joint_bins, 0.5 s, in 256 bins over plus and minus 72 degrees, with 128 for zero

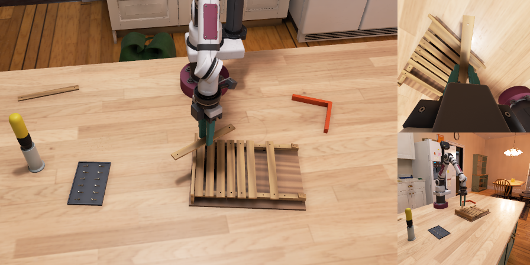R joints 7 24 116 -13 46 44, 350 -47 114, 0 -1 -100, -89 -46 0, 22. Camera 1131 -171 995, -67 9 -74, 13 99 0

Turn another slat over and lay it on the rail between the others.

112 132 120 127 133 105 61
